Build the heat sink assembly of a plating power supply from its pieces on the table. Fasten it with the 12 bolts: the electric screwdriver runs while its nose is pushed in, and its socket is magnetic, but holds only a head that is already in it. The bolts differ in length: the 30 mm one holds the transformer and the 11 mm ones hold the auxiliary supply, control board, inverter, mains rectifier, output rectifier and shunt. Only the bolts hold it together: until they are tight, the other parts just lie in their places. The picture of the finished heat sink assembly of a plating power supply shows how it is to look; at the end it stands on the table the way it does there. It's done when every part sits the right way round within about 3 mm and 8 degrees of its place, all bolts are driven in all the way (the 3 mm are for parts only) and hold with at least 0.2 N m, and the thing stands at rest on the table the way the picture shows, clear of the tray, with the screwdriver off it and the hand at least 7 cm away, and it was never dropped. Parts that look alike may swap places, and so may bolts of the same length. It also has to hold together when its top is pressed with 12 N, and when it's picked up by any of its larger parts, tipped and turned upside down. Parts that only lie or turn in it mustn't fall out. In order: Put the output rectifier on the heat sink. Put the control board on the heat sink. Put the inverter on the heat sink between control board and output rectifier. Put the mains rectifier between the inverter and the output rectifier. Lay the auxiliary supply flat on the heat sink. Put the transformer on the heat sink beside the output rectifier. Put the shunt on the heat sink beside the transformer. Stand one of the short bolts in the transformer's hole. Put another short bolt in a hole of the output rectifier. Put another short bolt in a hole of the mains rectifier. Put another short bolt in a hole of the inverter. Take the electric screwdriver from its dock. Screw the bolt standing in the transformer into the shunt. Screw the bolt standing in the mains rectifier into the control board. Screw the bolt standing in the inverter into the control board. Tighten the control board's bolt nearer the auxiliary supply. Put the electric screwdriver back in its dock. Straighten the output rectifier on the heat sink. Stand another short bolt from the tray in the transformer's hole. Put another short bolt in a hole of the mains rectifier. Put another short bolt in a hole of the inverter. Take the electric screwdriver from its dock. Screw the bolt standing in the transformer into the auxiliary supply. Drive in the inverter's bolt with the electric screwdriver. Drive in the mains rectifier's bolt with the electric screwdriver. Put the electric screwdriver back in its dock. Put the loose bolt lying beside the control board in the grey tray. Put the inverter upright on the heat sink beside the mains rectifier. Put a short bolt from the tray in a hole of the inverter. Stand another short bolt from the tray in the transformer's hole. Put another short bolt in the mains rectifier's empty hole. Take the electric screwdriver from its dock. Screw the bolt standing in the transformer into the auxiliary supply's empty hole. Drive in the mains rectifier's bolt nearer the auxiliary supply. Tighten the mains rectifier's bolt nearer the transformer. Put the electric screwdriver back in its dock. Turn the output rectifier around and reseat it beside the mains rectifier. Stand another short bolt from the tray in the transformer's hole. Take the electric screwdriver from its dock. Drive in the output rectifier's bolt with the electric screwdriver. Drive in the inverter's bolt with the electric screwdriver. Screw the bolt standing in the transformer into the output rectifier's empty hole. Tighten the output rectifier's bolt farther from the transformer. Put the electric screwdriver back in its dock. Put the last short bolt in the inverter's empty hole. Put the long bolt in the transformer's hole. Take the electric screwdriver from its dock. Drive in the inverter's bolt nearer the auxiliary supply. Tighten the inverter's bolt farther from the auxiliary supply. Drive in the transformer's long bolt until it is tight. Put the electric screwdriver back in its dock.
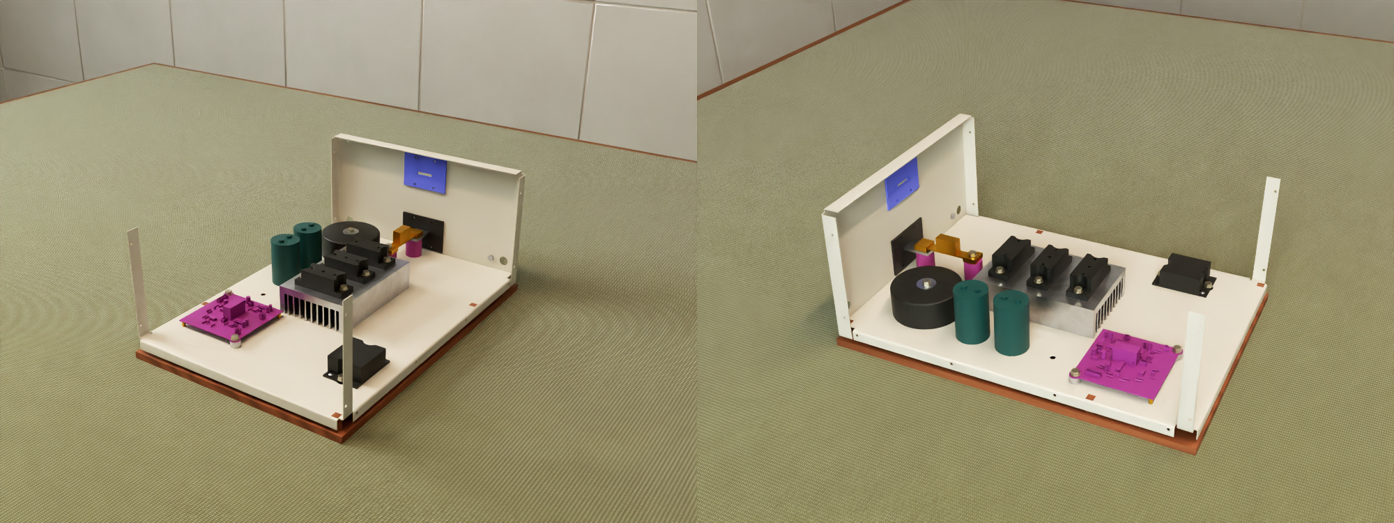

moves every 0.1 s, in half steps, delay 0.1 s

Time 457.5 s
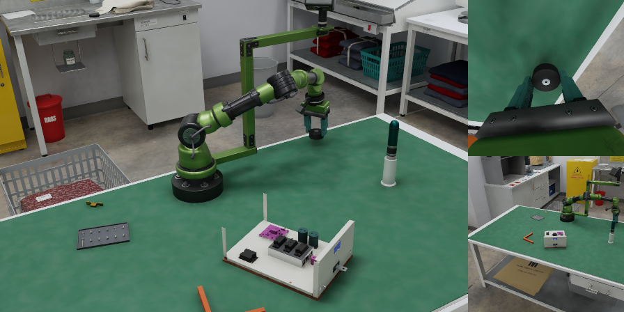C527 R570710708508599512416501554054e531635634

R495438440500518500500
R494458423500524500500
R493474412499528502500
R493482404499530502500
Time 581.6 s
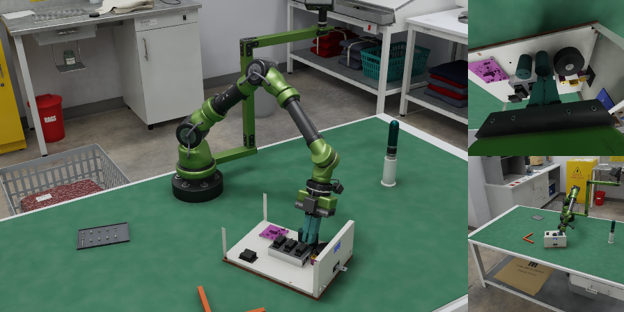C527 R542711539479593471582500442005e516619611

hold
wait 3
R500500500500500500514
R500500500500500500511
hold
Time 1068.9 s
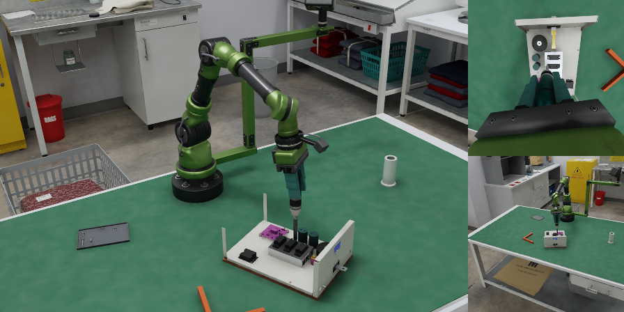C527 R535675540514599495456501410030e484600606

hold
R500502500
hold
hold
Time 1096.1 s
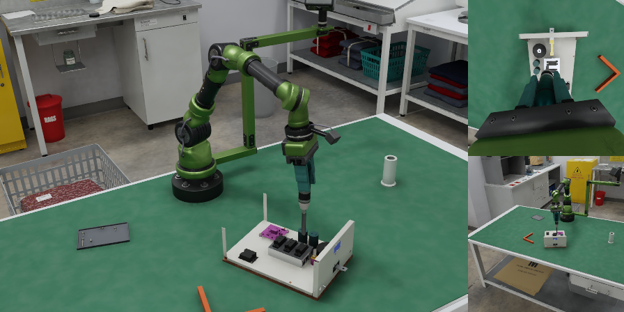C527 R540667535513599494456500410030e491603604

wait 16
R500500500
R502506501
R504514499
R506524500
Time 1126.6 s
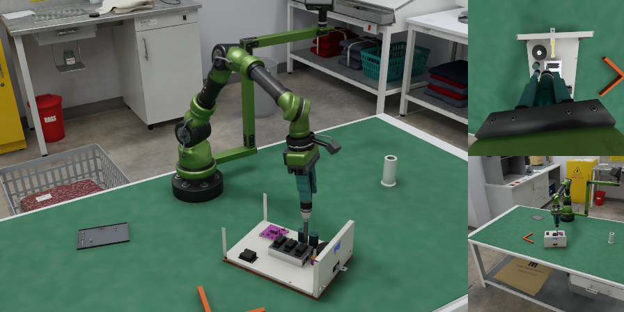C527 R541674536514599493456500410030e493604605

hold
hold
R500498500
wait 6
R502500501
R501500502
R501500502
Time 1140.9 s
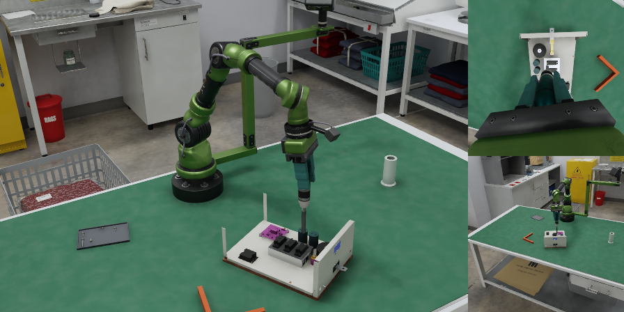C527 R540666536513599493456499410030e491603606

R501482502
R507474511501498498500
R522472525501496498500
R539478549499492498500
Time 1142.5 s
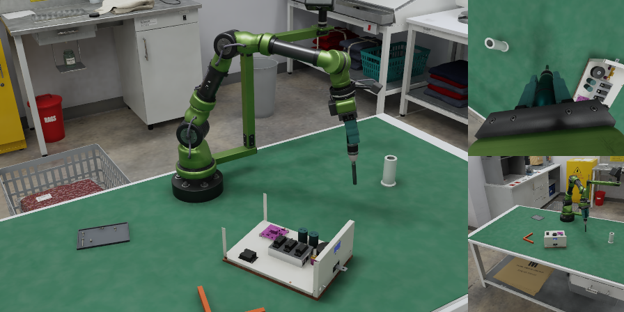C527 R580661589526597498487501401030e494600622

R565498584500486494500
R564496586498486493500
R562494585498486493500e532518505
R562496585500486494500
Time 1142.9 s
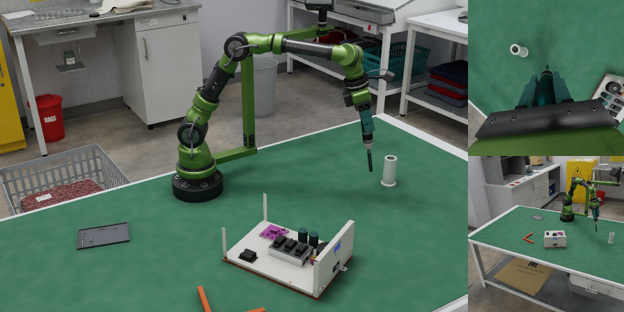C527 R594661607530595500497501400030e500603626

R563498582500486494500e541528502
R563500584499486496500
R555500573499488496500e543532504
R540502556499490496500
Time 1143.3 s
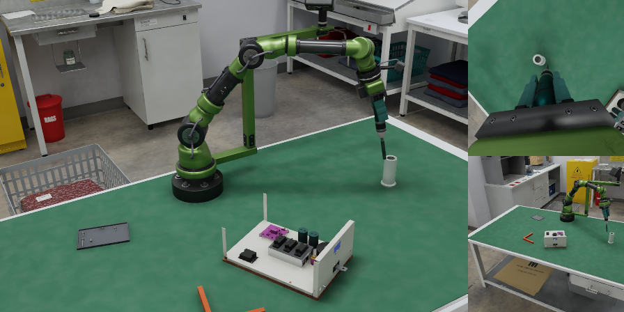C527 R608660625533594502507500400030e509609627

R525500528501494496500
R511500514
hold
R500498500
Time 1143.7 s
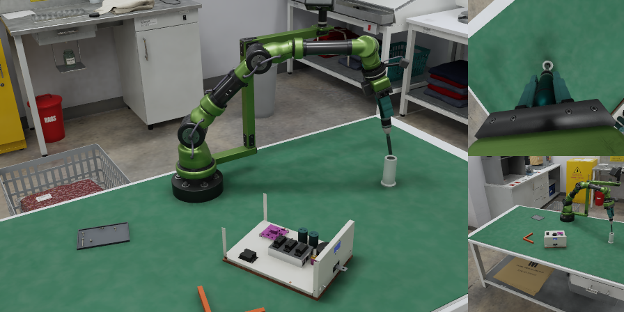C527 R612661631535594504511500401030e514613628

hold
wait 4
R503504503498500501500
R508512502499500504500
R512528502500500506500e526526491
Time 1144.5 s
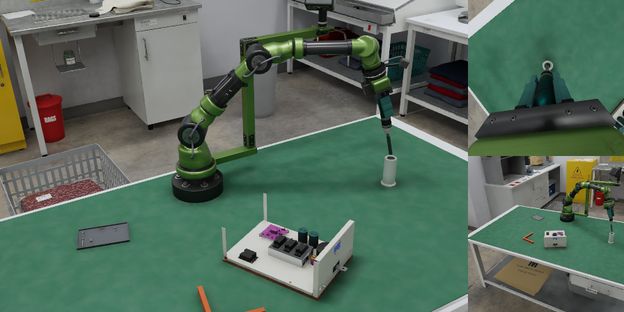C527 R613661631534594503511500401030e515613628

R516544501499500510500
R523554501498500514500
R525558501497500516500
R521556500498500514500
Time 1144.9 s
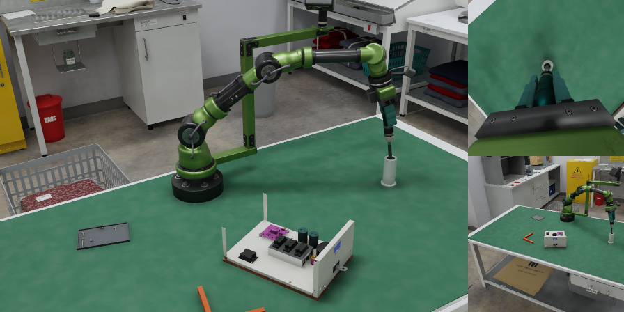C527 R616670631527596503511500401030e523622628

R516550503498500512500
R510536503498500508500
R508524502498500506500
R504510499
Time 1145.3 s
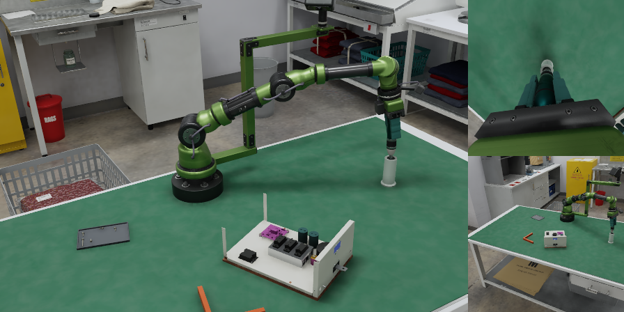C527 R620681632518598501511499401030e532636630

R500504500
hold
hold
hold
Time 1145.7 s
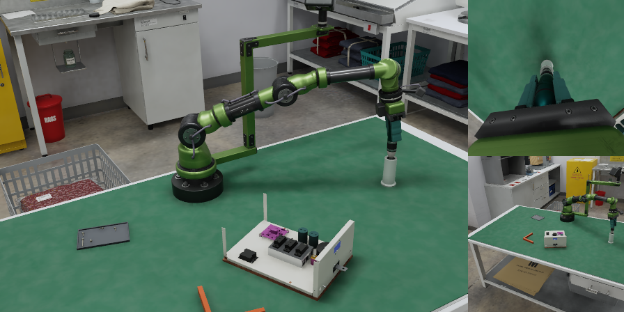C527 R620682632517599501511499401030e533639631

hold
R499500502
hold
R499500502
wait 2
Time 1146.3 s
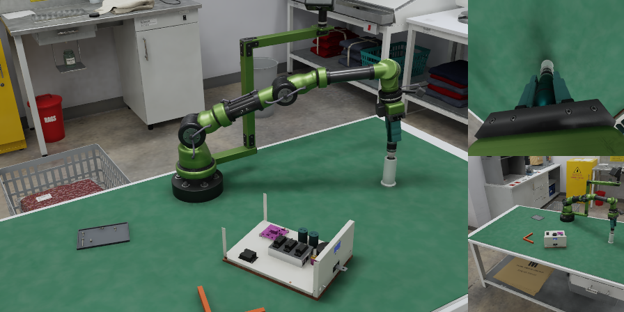C527 R620683632517599501511499401030e533639631

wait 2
R500500500
R500506500
R500508500
R500506500
R498506499
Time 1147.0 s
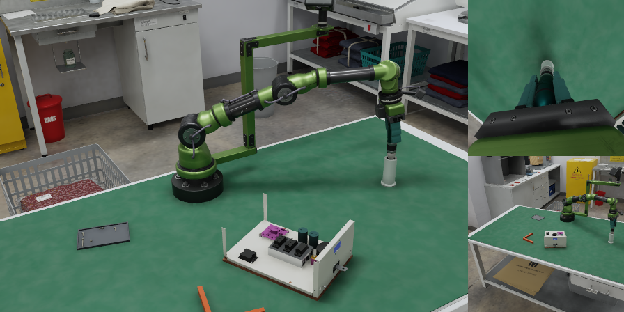C527 R620684632517599501511499401030e533639631

R498506499
R500506500
R500504500
R500502500
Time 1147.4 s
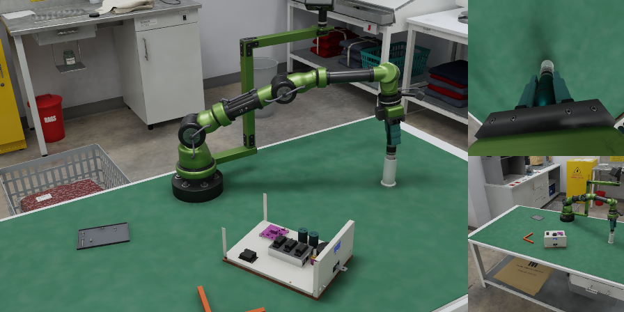C527 R620686632517599501511499401030e532638630

R500500500
hold
hold
hold
hold
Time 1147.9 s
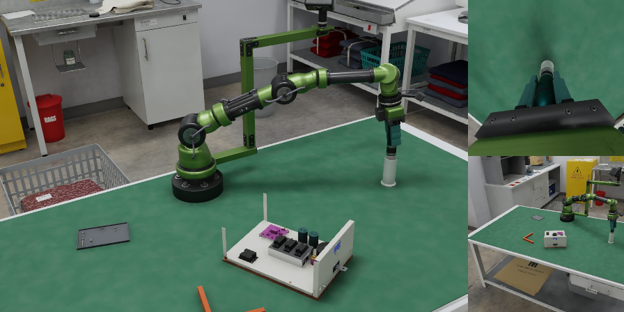C527 R620686632517599501511499401030e533638630

hold
hold
R500502500
R500504500
R498504499
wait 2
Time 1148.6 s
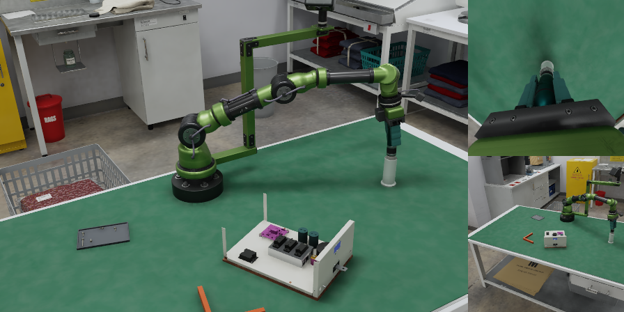C527 R620686632517598501511499401030e532637630

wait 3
Re505510510
R500506500501500502522e505510510
hold
hold
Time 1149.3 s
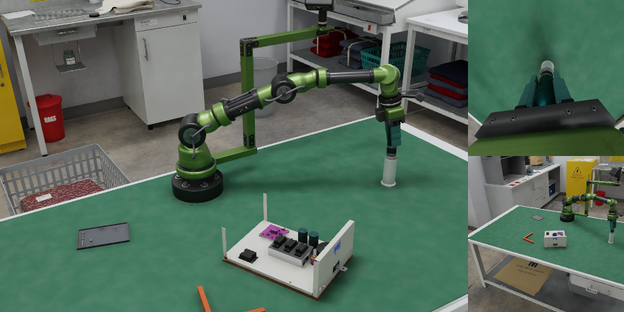C527 R620686632517599502511500401030e532638631

hold
hold
hold
hold
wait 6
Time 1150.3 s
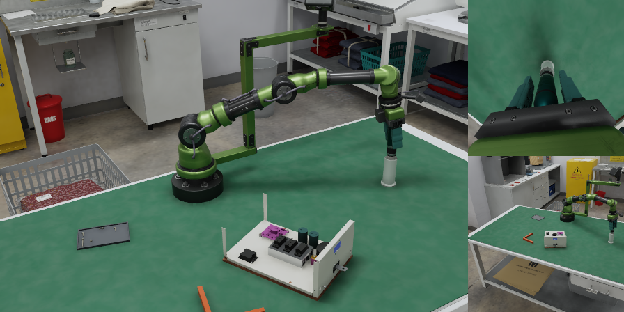C527 R620687632516599502511500401052e533638631

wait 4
R500496500500500500497
R498488499499500498500
R496474501499500496507
R491454502501500490500e472446483
R486438498502500486500
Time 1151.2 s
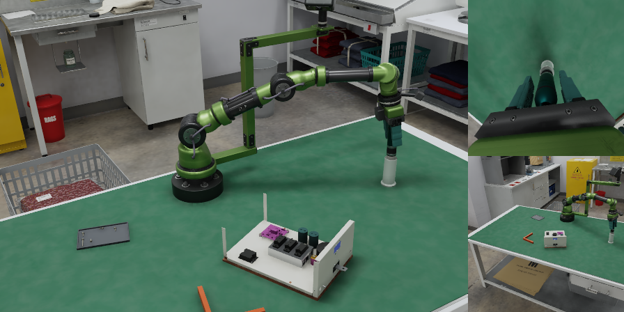C527 R620684632518598501511499401050e531635631

R478422497503498482500
R471424493501498482500
R463436483501496484500e434426478
R457460470501494490500
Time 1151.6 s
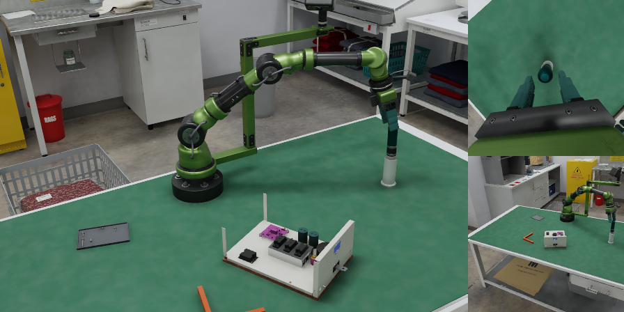C527 R615669631530595503512499401049e520619628

R452488452499490498500
R448512438497486503500
R444526431498482508500
R442532428498482508495
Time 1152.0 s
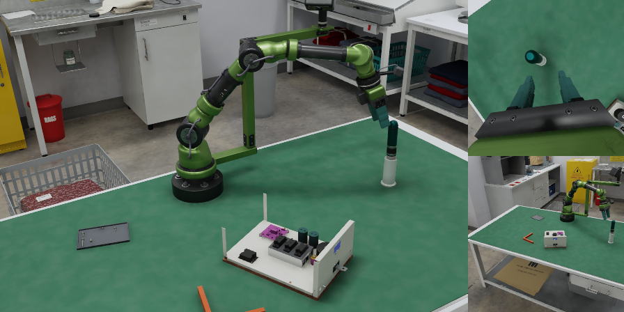C527 R605666622533594504519498402049e508608622

R443534426496482507500
R443534424495482509500
R445534425495482509500
R445534425495482509500
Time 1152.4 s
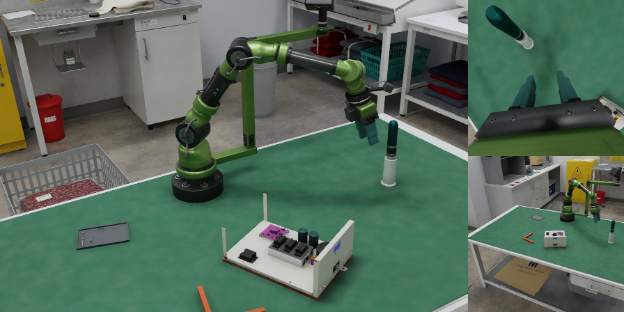C527 R593673606528596506532497405044e501605615

R445534427495482509500
R443534426497482510496
R443534424498482508500
R443536424496482507500
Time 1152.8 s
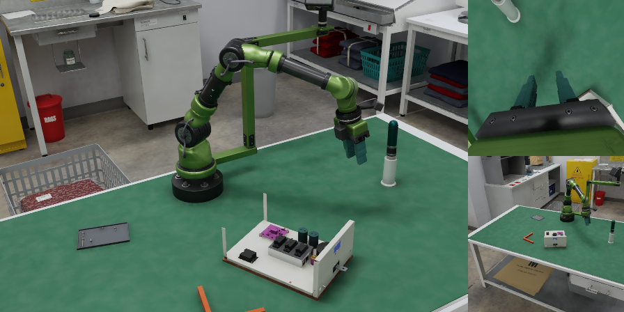C527 R581680590521598506545496411040e497604610

R443534424495482509500
R443534424495482509500
R444532423496482507500
R443532424496482507500
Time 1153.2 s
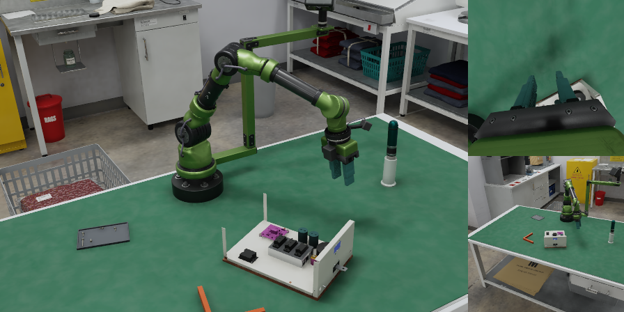C527 R569688574514599506557497418040e495606604

R441532424495482509500
R441532424495482509500
R443530424496482507500
R445530425496482507500
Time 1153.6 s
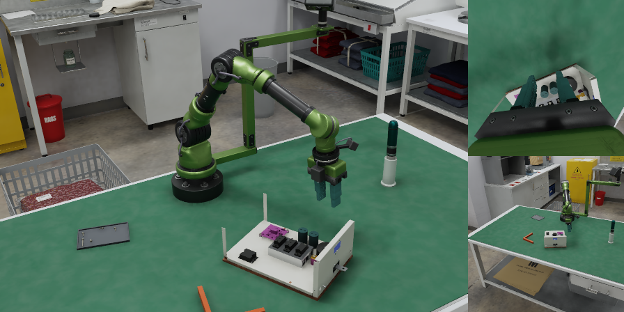C527 R556694558508600504567498426040e493608597

R445530425495482509500
R445532427495482509500
R447532432496484507500
R455526442496486505500
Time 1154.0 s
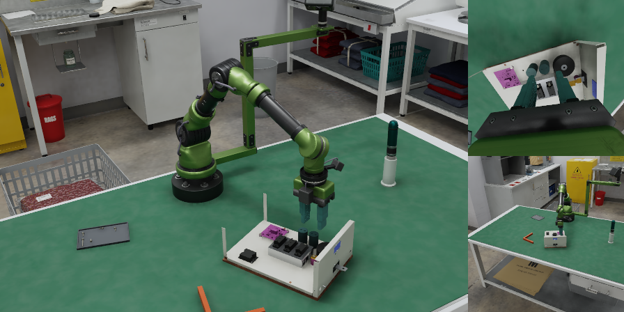C527 R544701542502600502577500436040e492612589

R468518459497490503500
R482512476499494502500
R493506488499498502500
hold
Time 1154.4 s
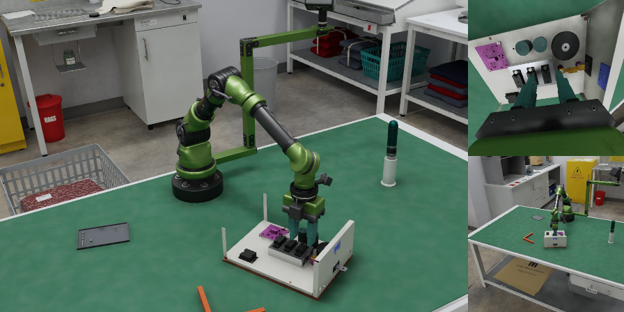C527 R537705532499600501582501443040e491616585

hold
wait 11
R500500500500500500495
hold
R500500500500500500495
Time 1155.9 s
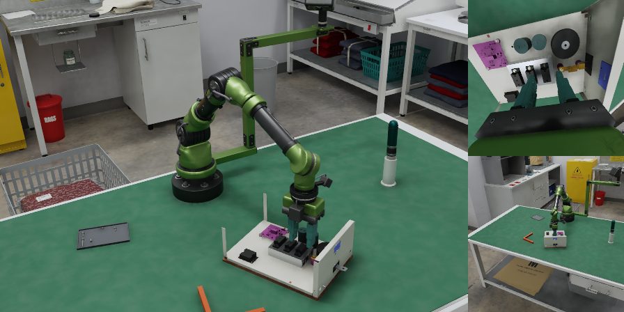C527 R537706532498600500582502443040e491616584

R500500500500500500504
R500500500500500500504
hold
hold
hold
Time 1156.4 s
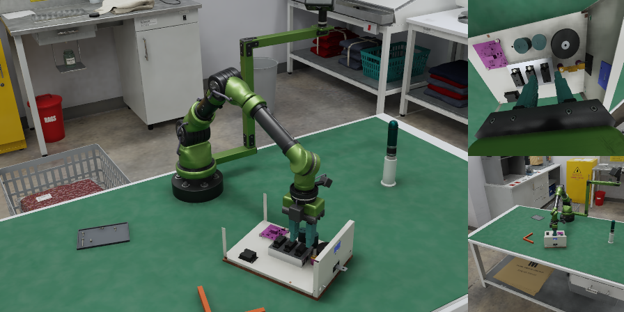C527 R537706532498600500582502443034e491616584

R500500500500500500496
hold
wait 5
R500502500
R500508500501500498500
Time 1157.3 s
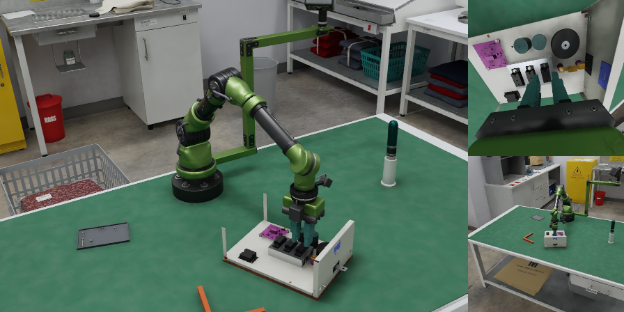C527 R537706532498600500582502443025e491616584

R500518500
R501526498499498498500
R501524498499498498500
R500518500
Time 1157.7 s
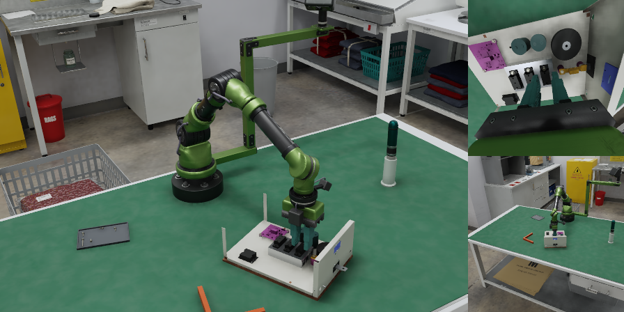C527 R537709532499600500582501443025e491617583

R500510500
hold
hold
R500500500
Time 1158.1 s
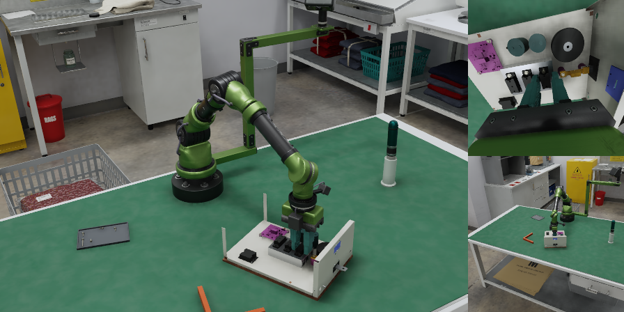C527 R537712532500600500582500443025e491618583

hold
hold
R500502500
R500504500
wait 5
R500500500500500500497
hold
hold
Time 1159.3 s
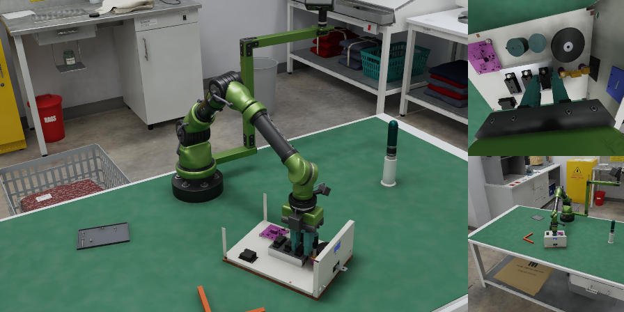C527 R537712532500600500582500443025e491618582

R500500500500500500497
R500500500500500500497
hold
R500500500500500500497
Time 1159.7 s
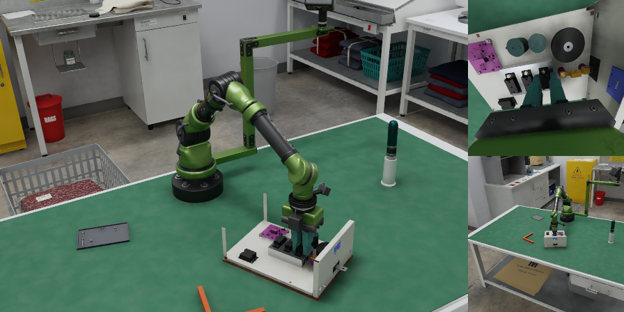C527 R537712532500600500582500443019e491618582

hold
R500500500500500500497
hold
hold
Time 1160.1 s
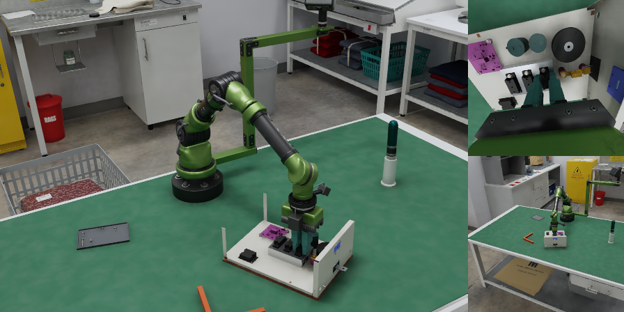C527 R537712532500600500582500443017e491618582

hold
hold
hold
hold
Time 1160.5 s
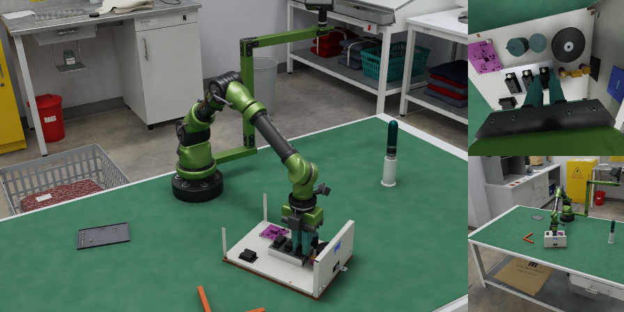C527 R537712532500600500582500443017e491618582

hold
R502498501
R501494498
R501490498e492498498
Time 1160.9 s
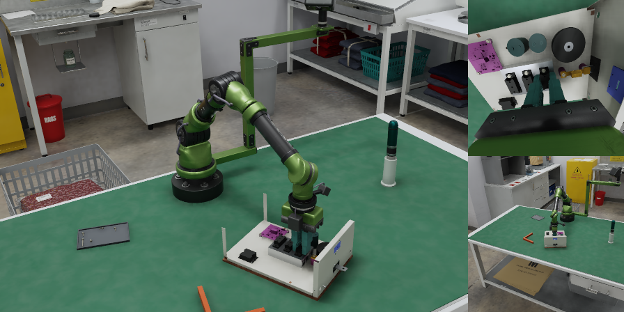C527 R537712532500600500582500443017e491618582

R500490500
R500492500
R500494500
hold
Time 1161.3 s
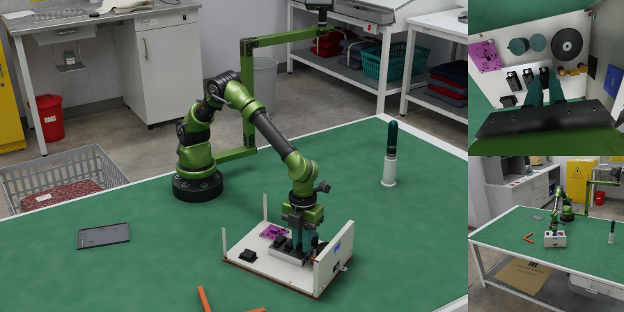C527 R537710532500600500582500443017e490617582

hold
R498502499500502500500
hold
hold
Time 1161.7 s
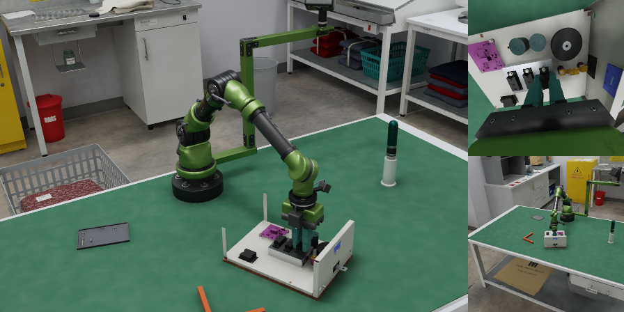C527 R537710532500600500582500443017e490617583

R499500502
hold
hold
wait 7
R499506498
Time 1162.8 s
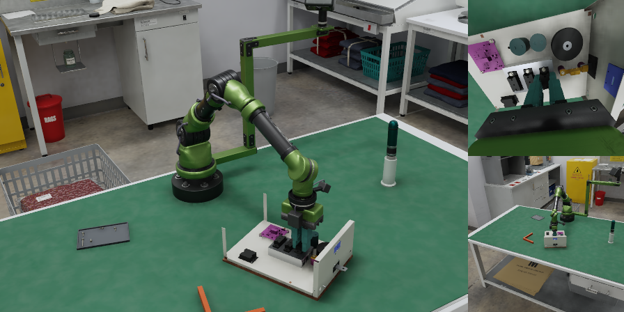C527 R536710532500600500582500442017e490617583

R499510496
R499508496
hold
hold
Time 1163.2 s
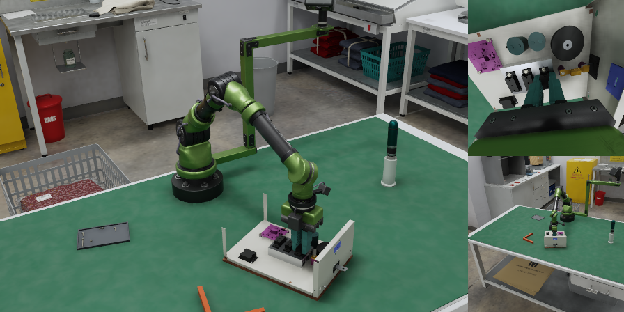C527 R536712531500600500582500442017e491618582

R500500500
hold
hold
R500502500
